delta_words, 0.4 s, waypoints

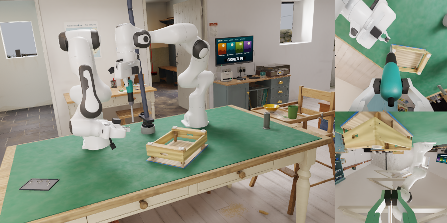R -241 468 1378, 89 23 40, -41 1 91, 2. L -207 227 1390, 1 100 0, 36 0 93, 35. Camera 650, -2 27 96, 100 6 0

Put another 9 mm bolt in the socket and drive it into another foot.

R right 24 down 3 away 10 tipaway 1 close 2 L up 1 close 10
